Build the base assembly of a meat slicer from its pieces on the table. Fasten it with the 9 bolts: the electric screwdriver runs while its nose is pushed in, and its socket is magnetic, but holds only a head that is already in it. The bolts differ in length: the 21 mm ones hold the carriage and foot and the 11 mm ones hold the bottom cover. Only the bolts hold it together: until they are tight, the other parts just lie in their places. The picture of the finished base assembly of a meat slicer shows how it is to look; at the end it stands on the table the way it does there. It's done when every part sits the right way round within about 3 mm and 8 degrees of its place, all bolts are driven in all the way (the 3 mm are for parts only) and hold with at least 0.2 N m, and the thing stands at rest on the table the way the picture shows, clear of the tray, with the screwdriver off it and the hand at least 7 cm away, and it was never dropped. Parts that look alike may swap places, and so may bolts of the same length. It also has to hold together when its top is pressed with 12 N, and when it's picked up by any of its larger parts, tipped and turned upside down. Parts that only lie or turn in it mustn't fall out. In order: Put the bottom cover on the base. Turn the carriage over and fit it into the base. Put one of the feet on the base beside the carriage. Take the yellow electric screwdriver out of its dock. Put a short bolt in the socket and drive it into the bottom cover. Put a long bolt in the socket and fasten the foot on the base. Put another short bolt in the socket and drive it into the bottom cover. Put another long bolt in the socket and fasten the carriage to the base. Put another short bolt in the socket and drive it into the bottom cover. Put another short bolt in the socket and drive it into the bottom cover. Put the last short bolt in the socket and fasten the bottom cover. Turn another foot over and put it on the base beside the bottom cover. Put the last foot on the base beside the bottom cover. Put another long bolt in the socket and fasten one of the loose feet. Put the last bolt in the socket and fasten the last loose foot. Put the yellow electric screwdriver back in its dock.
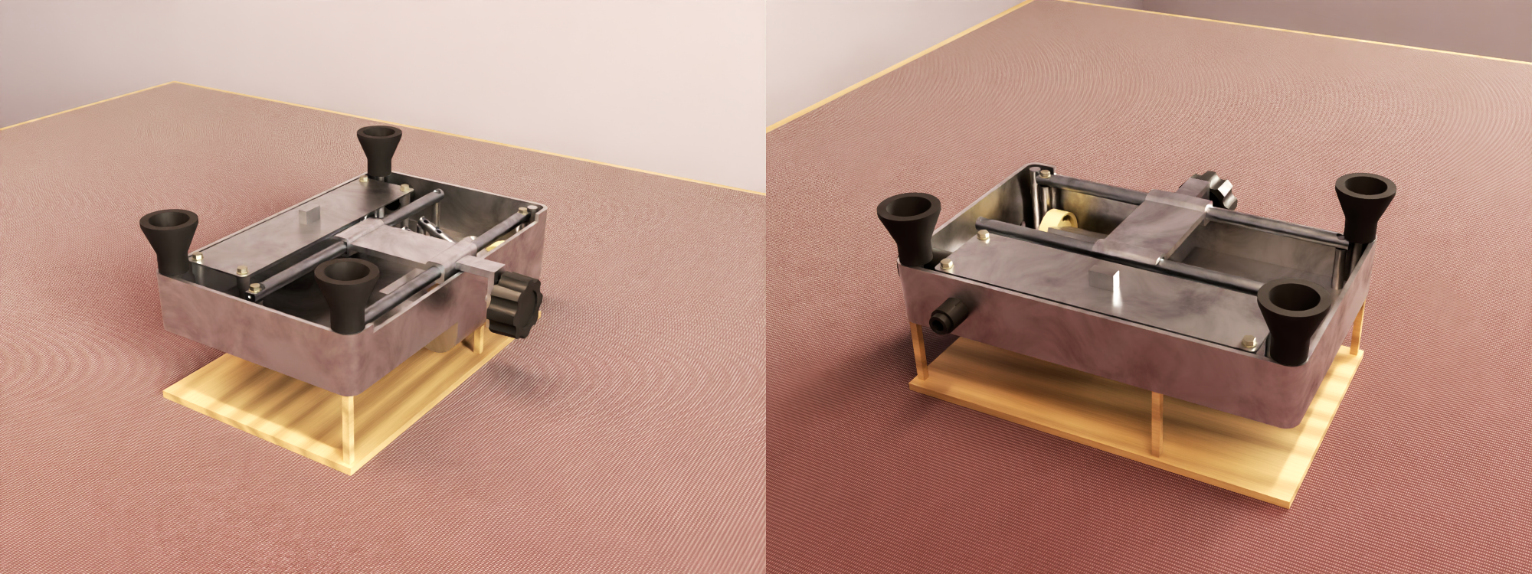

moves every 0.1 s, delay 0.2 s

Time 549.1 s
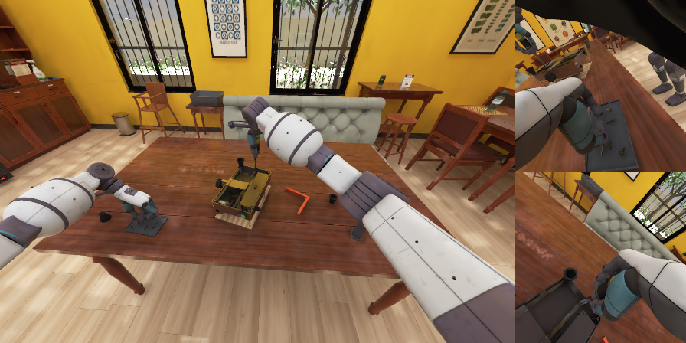C538 R498609425507600495500505600023t522531652i534574654m509574654e572580321 L379657362509598485400509497001t524457634i527426636m509446593e354589266 E500538

hold
Rt502520495
hold
hold
hold
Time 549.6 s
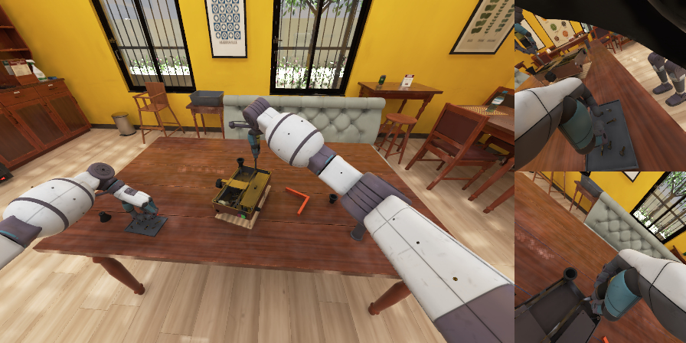C538 R498609425506600496500504600023t522532652i533575654m509574654e573581320 L379657362509598485400509497001t524457634i527426636m509446593e354589266 E500538

hold
hold
hold
hold
hold
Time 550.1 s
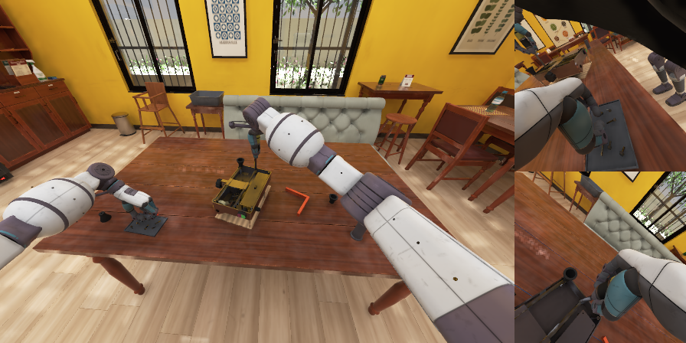C538 R498609425506600496500504600023t522532652i533575654m509574654e573581320 L379657362509598485400509497001t524457634i527426636m509446593e354589266 E500538

hold
hold
hold
hold
hold
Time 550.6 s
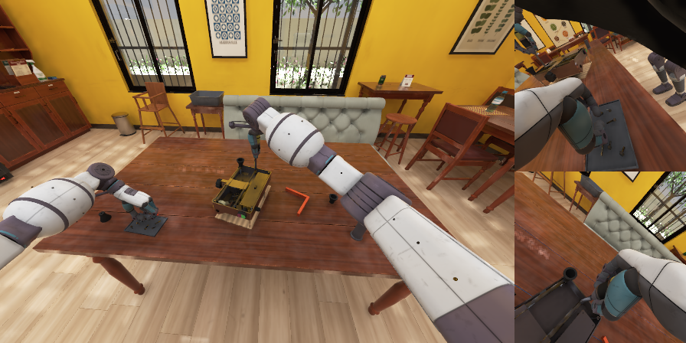C538 R498609425506600496500504600023t522532652i533575654m509574654e573581320 L379657362509598485400509497001t524457634i527426636m509446593e354589266 E500538

hold
hold
hold
hold
Rt501520494
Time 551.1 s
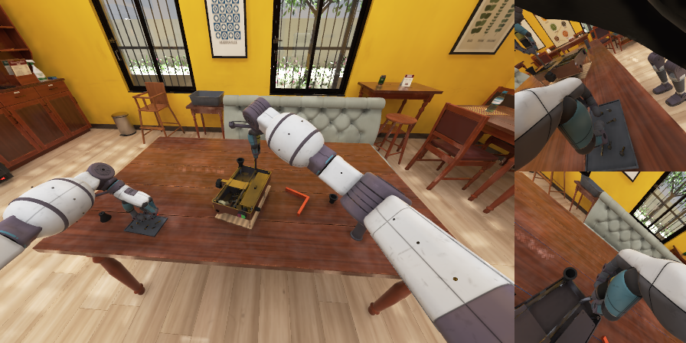C538 R498609425506600495500505600023t522532652i533575654m509574654e573581320 L379657362509598485400509497001t524457634i527426636m509446593e354589266 E500538

hold
hold
hold
hold
hold
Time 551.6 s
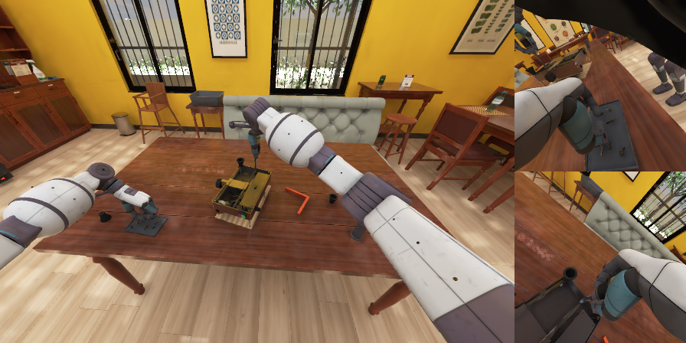C538 R498609425506600495500505600023t522532652i533575654m509574654e573581320 L379657362509598485400509497001t524457634i527426636m509446593e354589266 E500538

hold
hold
hold
hold
hold
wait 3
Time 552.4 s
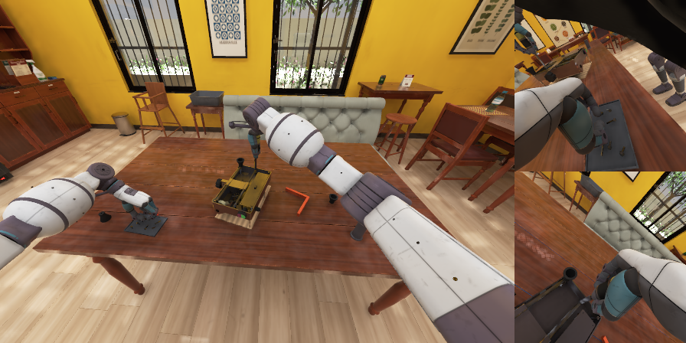C538 R498609425506600495500505600023t522532652i533575654m509574654e573581320 L379657362509598485400509497001t524457634i527426636m509446593e354589266 E500538

hold
hold
Rt501519495
hold
hold
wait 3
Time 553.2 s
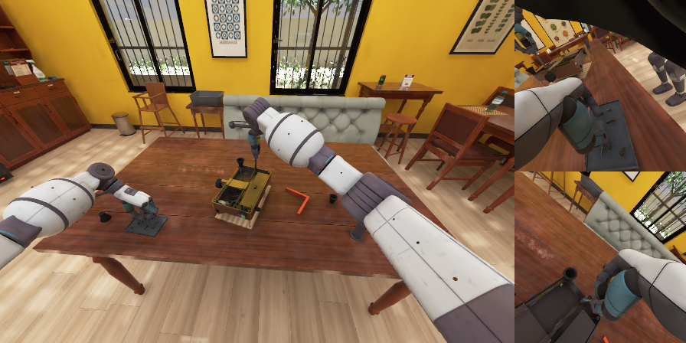C538 R498609425506600496500505600023t522532652i533576654m509574654e573581320 L379657362509598485400509497001t524457634i527426636m509446593e354589266 E500538

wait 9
Rt500519495
R499499500
R499500501
R499501500i498487496
R500502500
R500503500
R500503499
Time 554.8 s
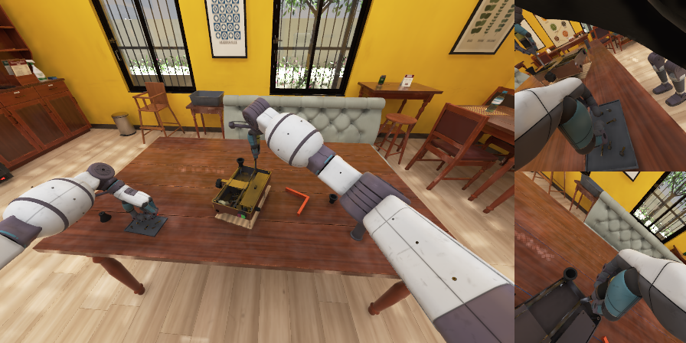C538 R498610425506600495500505600023t521532652i533575654m509574654e573581320 L379657362509598485400509497001t524457634i527426636m509446593e354589266 E500538

R499501499
hold
hold
R500500499
hold
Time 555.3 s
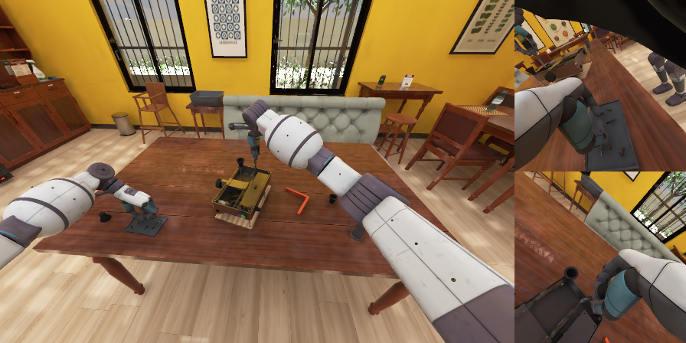C538 R498611426506600496500505600023t521532652i534575654m509574654e573581320 L379657362509598485400509497001t524457634i527426636m509446593e354589266 E500538

R501500499
hold
R501500500
hold
R500501500t501519494
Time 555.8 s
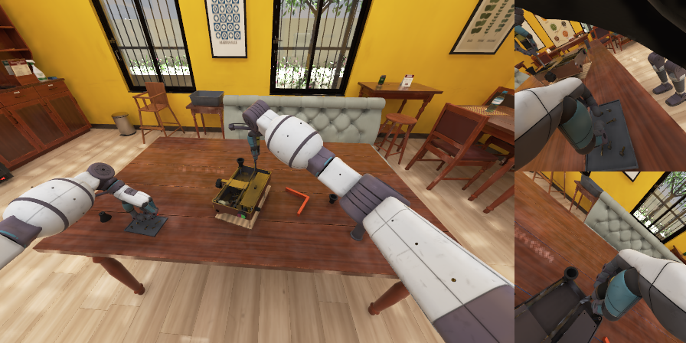C538 R498611426506600496500504600023t521532652i534575654m509574654e573581320 L379657362509598485400509497001t524457634i527426636m509446593e354589266 E500538

hold
hold
Rt501519495e500496501
R500501499
hold
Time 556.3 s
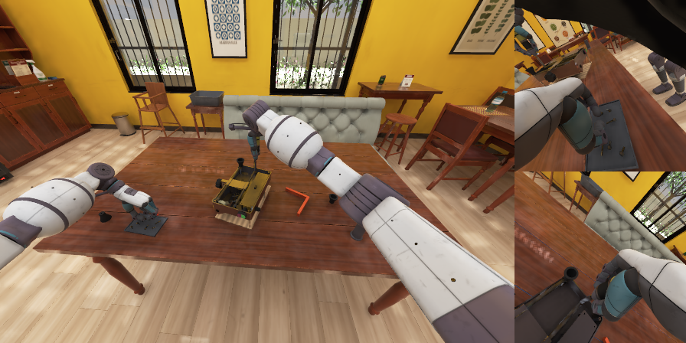C538 R498611426506600496500504600023t521532652i534575654m509574654e573582320 L379657362509598485400509497001t524457634i527426636m509446593e354589266 E500538

hold
Ri498487495
hold
R501502500
hold
R500502499
hold
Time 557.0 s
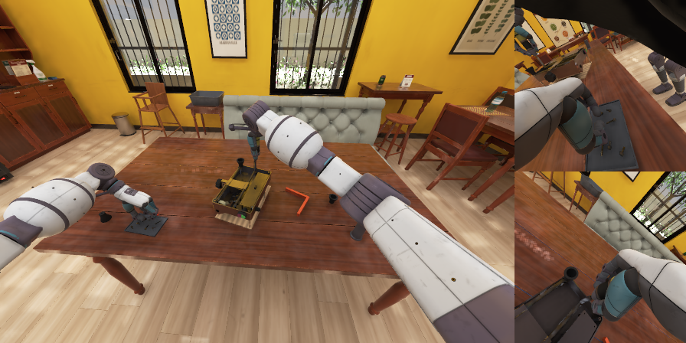C538 R498612426506600496500504600022t521532652i534575654m509574654e573581320 L379657362509598485400509497001t524457634i527426636m509446593e354589266 E500538

Rt502519495
hold
R500502499
R500503499
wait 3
R500503500
hold
hold
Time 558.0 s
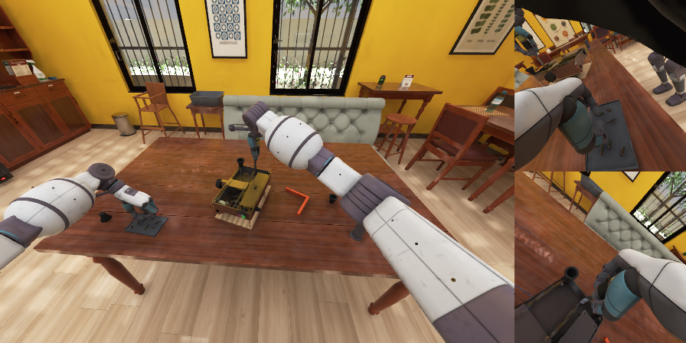C538 R498612426506600496500504600022t521532652i534575654m509574654e573581320 L379657362509598485400509497001t524457634i527426636m509446593e354589266 E500538

hold
hold
R501503499
hold
hold
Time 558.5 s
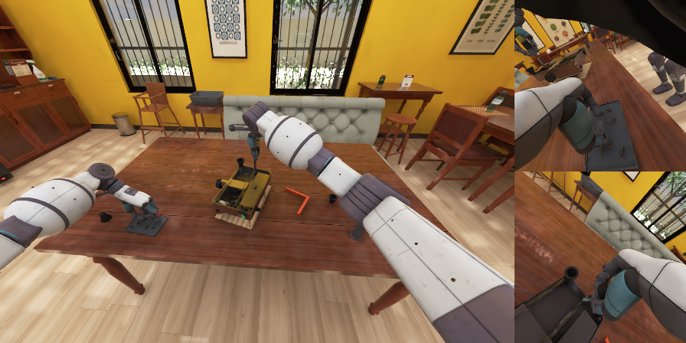C538 R498612426506600496500504600022t521532652i534575654m509574654e573581320 L379657362509598485400509497001t524457634i527426636m509446593e354589266 E500538

hold
hold
R500503500
hold
hold
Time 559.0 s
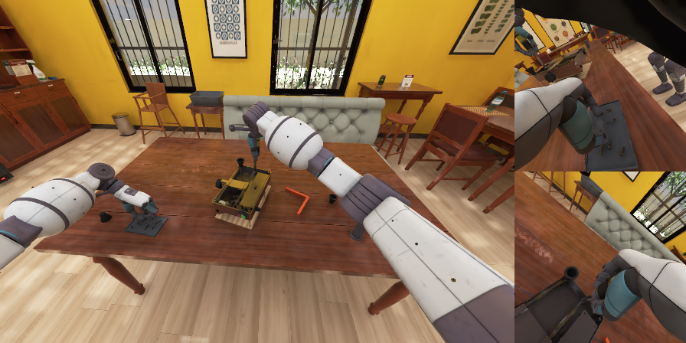C538 R498612426506600496500504600022t521532652i534575654m509574654e573582320 L379657362509598485400509497001t524457634i527426636m509446593e354589266 E500538

hold
hold
hold
hold
Ri497487495
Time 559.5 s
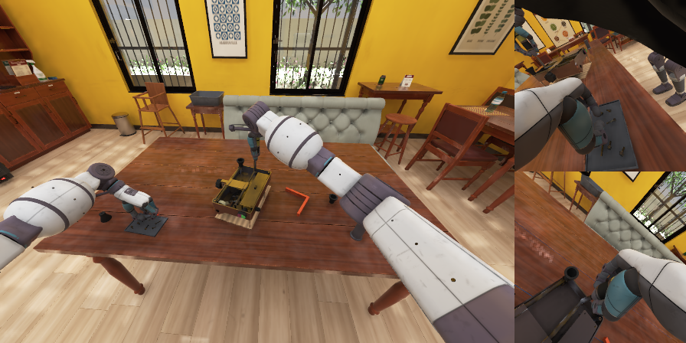C538 R498612426506600496500504600022t521532652i534575654m509574654e573581320 L379657362509598485400509497001t524457634i527426636m509446593e354589266 E500538

hold
hold
hold
hold
Rt503519495
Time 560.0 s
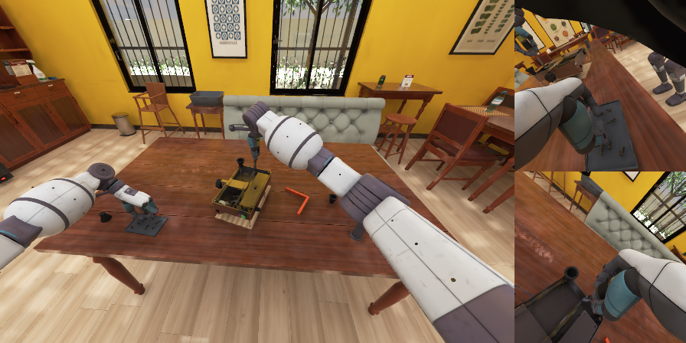C538 R498612426506600496500504600022t521532652i533575654m509574654e573581320 L379657362509598485400509497001t524457634i527426636m509446593e354589266 E500538

hold
hold
hold
hold
hold
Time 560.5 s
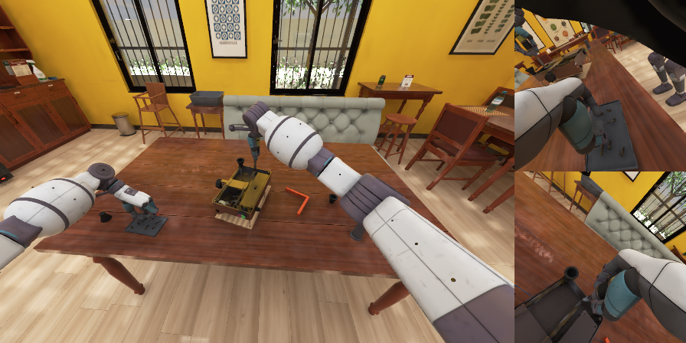C538 R498612426506600496500504600022t521532652i533575654m509574654e573581320 L379657362509598485400509497001t524457634i527426636m509446593e354589266 E500538

Rt502519495
hold
hold
hold
hold
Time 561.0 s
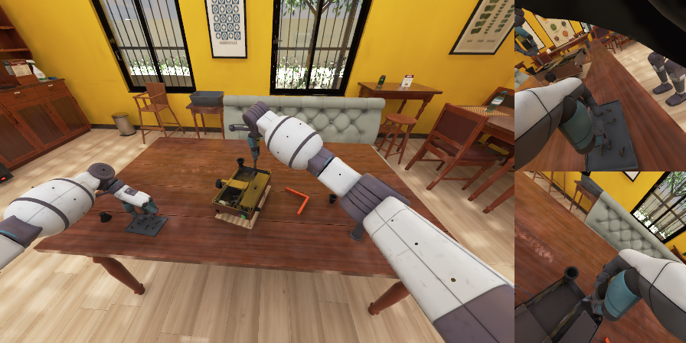C538 R498612426506600496500504600022t521532652i533575654m509574654e573581320 L379657362509598485400509497001t524457634i527426636m509446593e354589266 E500538

hold
hold
hold
hold
hold
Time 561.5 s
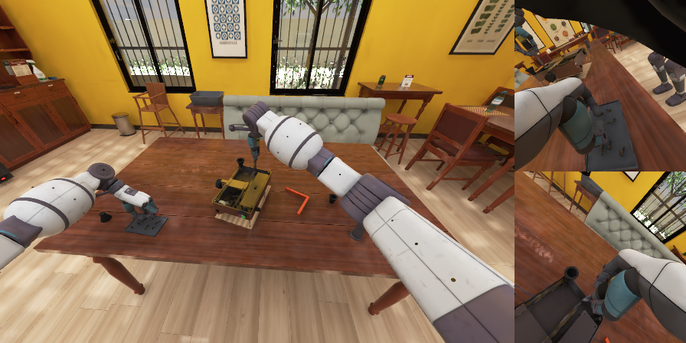C538 R498612426506600496500504600022t521532652i533575654m509574654e573581320 L379657362509598485400509497001t524457634i527426636m509446593e354589266 E500538

hold
hold
hold
hold
hold
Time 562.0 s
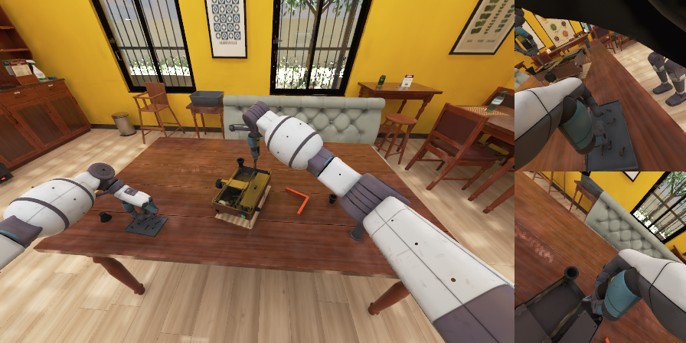C538 R498612426506600496500504600022t521532652i533575654m509574654e573581320 L379657362509598485400509497001t524457634i527426636m509446593e354589266 E500538

hold
hold
hold
hold
hold
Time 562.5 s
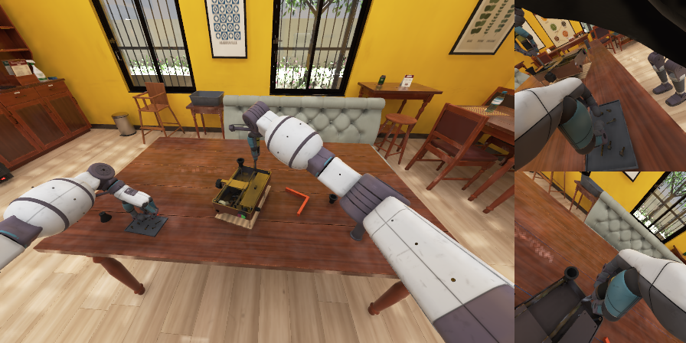C538 R498612426506600496500504600022t521532652i533575654m509574654e573581320 L379657362509598485400509497001t524457634i527426636m509446593e354589266 E500538

hold
hold
hold
hold
hold
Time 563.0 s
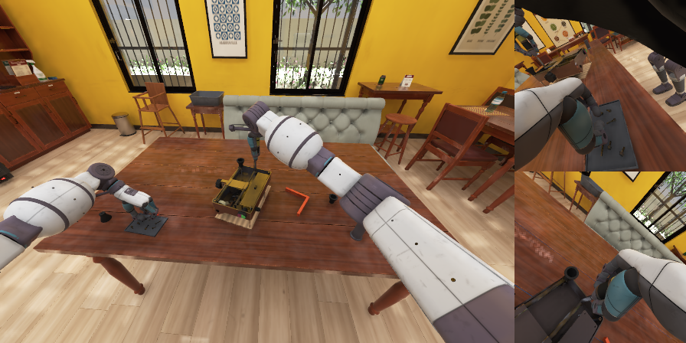C538 R498612426506600496500504600022t521532652i533575654m509574654e573581320 L379657362509598485400509497001t524457634i527426636m509446593e354589266 E500538

hold
hold
hold
hold
hold
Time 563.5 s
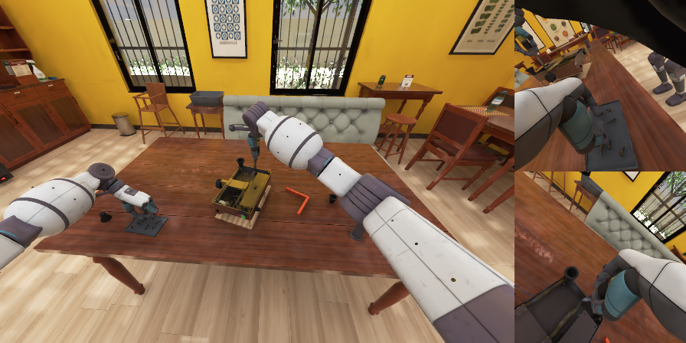C538 R498612426506600496500504600022t521532652i533575654m509574654e573581320 L379657362509598485400509497001t524457634i527426636m509446593e354589266 E500538

hold
hold
hold
hold
hold
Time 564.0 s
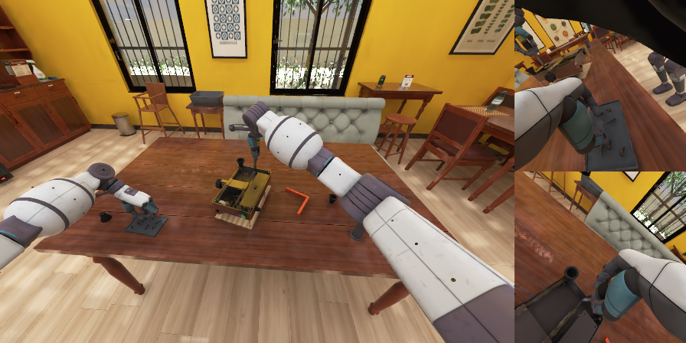C538 R498612426506600496500504600022t521532652i533575654m509574654e573581320 L379657362509598485400509497001t524457634i527426636m509446593e354589266 E500538

hold
hold
hold
hold
hold
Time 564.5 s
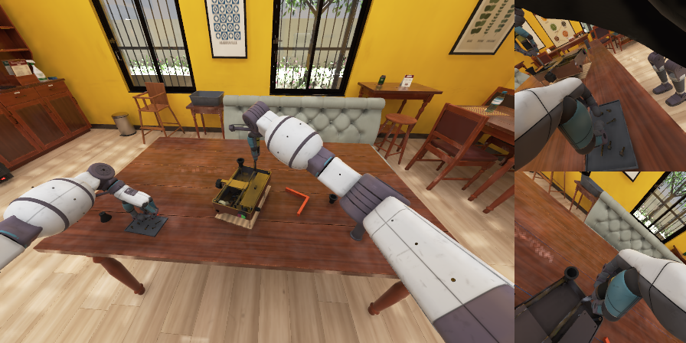C538 R498612426506600496500504600022t521532652i533575654m509574654e573581320 L379657362509598485400509497001t524457634i527426636m509446593e354589266 E500538

hold
hold
hold
hold
hold
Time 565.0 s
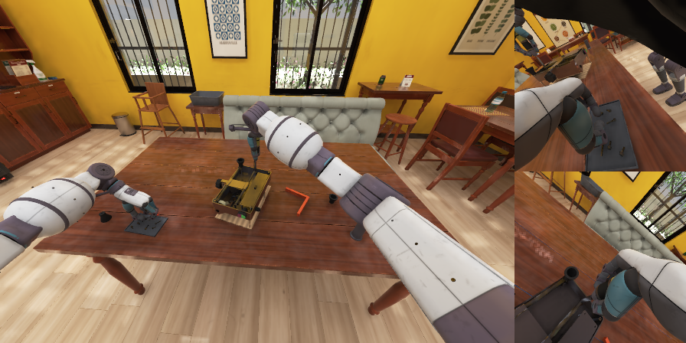C538 R498612426506600496500504600022t521532652i533575654m509574654e573581320 L379657362509598485400509497001t524457634i527426636m509446593e354589266 E500538

hold
hold
hold
hold
hold
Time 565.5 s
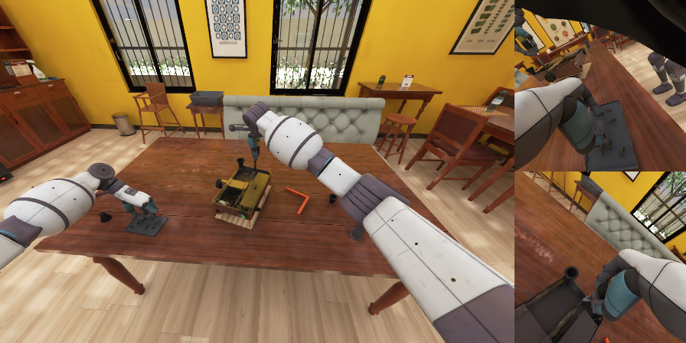C538 R498612426506600496500504600022t521532652i533575654m509574654e573581320 L379657362509598485400509497001t524457634i527426636m509446593e354589266 E500538

hold
hold
hold
hold
hold
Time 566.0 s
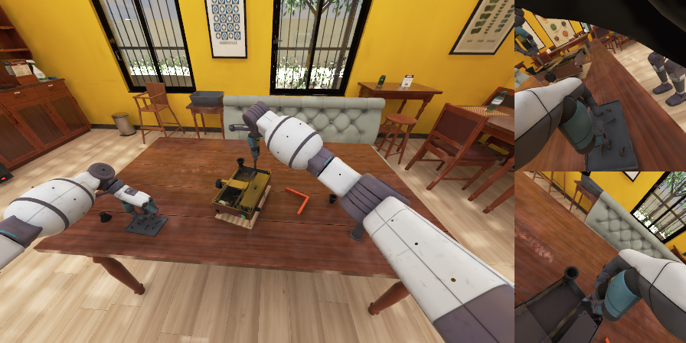C538 R498612426506600496500504600022t521532652i533575654m509574654e573581320 L379657362509598485400509497001t524457634i527426636m509446593e354589266 E500538

hold
hold
hold
hold
hold
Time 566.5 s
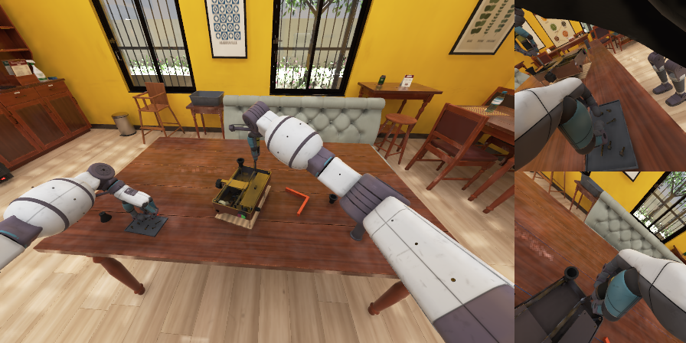C538 R498612426506600496500504600022t521532652i533575654m509574654e573581320 L379657362509598485400509497001t524457634i527426636m509446593e354589266 E500538

hold
hold
hold
hold
hold
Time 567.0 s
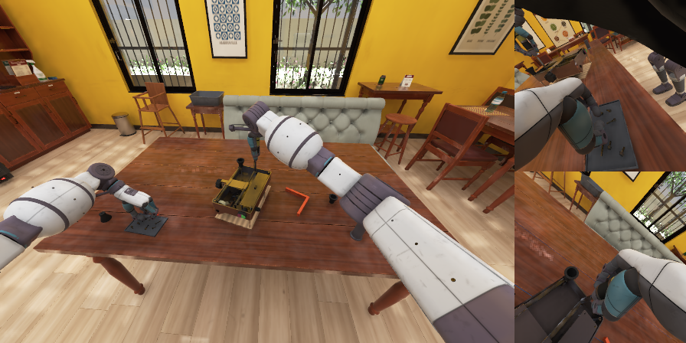C538 R498612426506600496500504600022t521532652i533575654m509574654e573581320 L379657362509598485400509497001t524457634i527426636m509446593e354589266 E500538

Ri498486495
hold
hold
hold
hold
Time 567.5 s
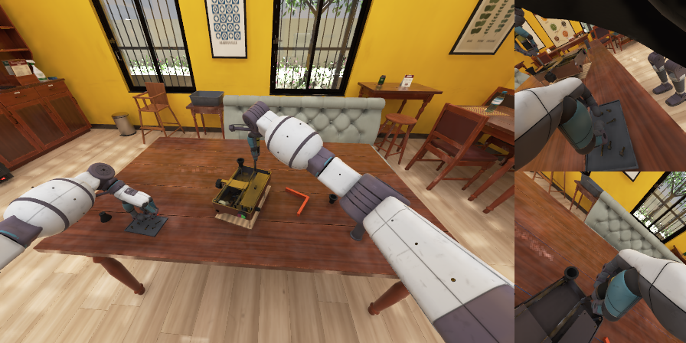C538 R498612426506600496500504600022t521532652i534575654m509574654e573581320 L379657362509598485400509497001t524457634i527426636m509446593e354589266 E500538

hold
hold
hold
hold
Rt503519495
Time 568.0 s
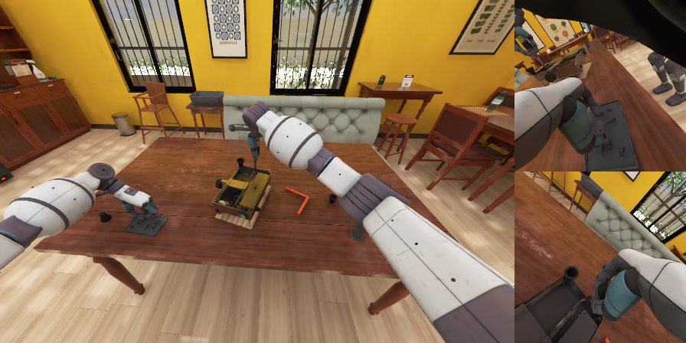C538 R498612426506600496500504600022t521532652i534575654m509574654e573581320 L379657362509598485400509497001t524457634i527426636m509446593e354589266 E500538

hold
hold
hold
hold
hold
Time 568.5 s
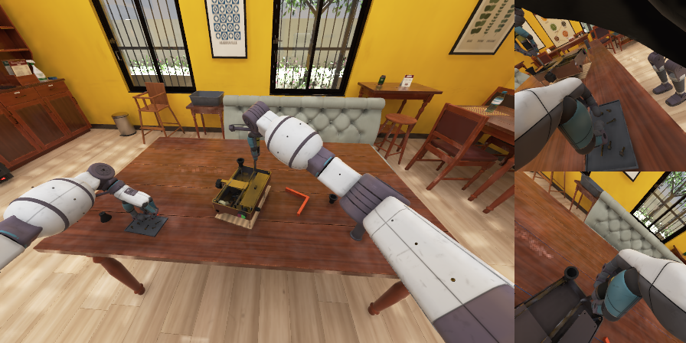C538 R498612426506600496500504600022t522532652i534575654m509574654e573581321 L379657362509598485400509497001t524457634i527426636m509446593e354589266 E500538

hold
hold
hold
hold
hold
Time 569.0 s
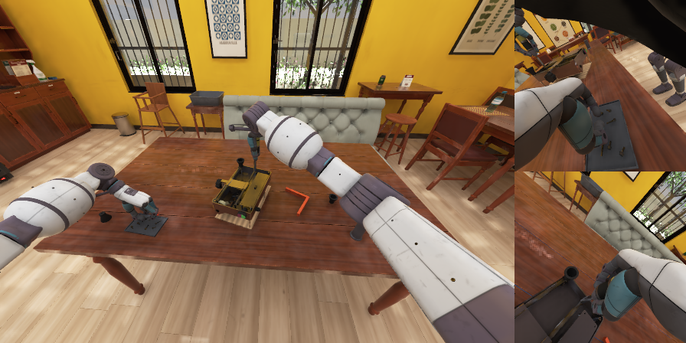C538 R498612426506600496500504600022t522532652i534575654m509574654e573581321 L379657362509598485400509497001t524457634i527426636m509446593e354589266 E500538

hold
hold
hold
hold
hold
